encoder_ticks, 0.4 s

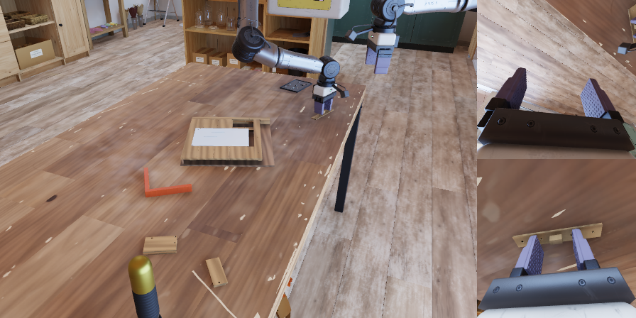R joints 55 -11 -121 99 -128 76 -124, 167 134 25, -1 0 -100, 93 -36 -1, 47. L joints 80 71 -87 128 83 -86 -10, 390 319 290, 0 0 -100, -93 -38 0, 85. Torso joints 416. Base. Camera 1641 377 650, -79 -33 -51, -39 92 0
2674,1920,669,3175,588,2917,634,47,2953,2853,1053,3508,2991,1065,1933,85,416,0,0,2048

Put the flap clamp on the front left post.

2669,1918,661,3167,580,2911,634,37,2952,2853,1052,3508,2991,1066,1932,85,416,0,0,2048
